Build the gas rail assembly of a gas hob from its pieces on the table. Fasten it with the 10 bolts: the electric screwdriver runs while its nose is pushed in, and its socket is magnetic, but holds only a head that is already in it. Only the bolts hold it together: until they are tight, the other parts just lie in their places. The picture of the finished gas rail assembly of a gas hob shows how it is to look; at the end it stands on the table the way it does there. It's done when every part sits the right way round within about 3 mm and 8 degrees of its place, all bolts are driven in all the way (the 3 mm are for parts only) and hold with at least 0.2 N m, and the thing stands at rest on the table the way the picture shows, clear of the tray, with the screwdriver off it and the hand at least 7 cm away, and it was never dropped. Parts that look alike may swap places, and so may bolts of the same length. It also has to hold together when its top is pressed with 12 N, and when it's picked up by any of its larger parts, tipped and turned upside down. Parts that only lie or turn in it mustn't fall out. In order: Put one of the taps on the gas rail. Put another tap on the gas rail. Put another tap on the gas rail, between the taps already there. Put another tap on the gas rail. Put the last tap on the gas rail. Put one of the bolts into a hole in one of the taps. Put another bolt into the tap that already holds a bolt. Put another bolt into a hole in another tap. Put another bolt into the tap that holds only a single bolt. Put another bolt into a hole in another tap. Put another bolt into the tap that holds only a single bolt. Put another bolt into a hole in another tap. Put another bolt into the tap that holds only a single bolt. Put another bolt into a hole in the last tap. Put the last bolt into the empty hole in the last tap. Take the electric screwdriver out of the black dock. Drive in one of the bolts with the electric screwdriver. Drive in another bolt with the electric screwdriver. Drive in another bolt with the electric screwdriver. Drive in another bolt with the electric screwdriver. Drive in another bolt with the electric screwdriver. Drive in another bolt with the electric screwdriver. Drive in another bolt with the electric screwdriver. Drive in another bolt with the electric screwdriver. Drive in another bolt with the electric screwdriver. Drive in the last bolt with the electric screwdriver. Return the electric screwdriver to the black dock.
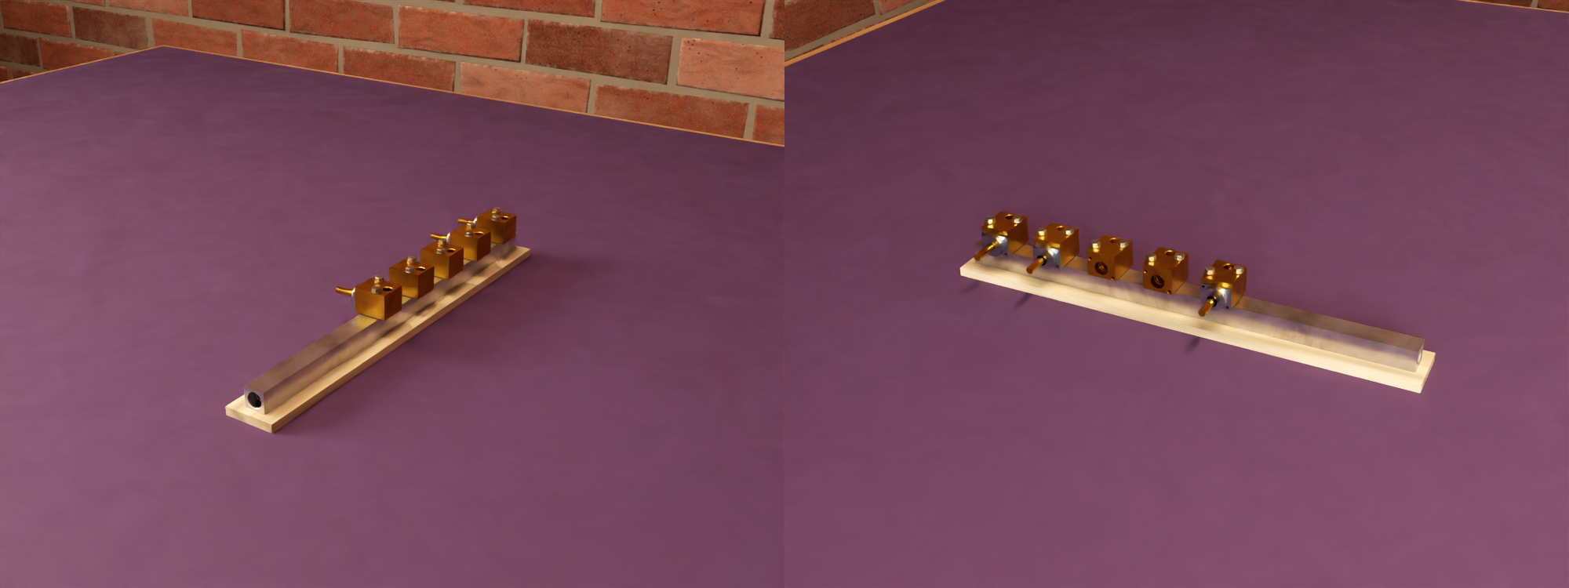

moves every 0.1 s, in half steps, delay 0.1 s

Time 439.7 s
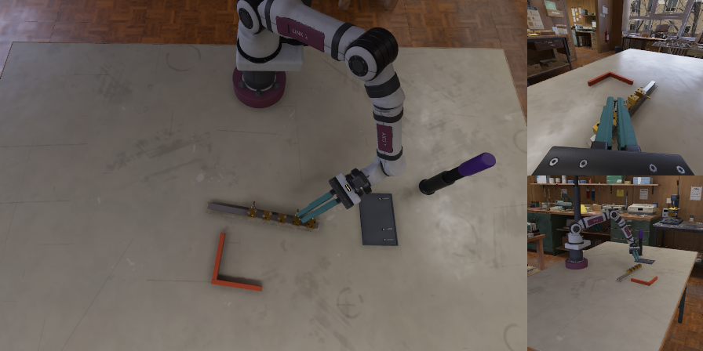C572 R523672280416529453452505588006

R489516496
hold
hold
hold
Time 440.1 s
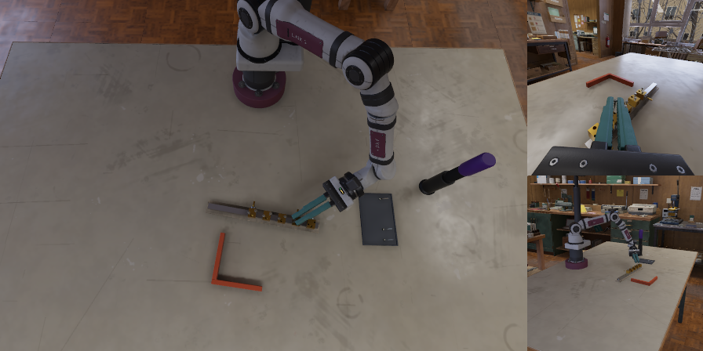C572 R520674280416525452451504587006

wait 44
R500504500
R500506503
R500508503
R500510500
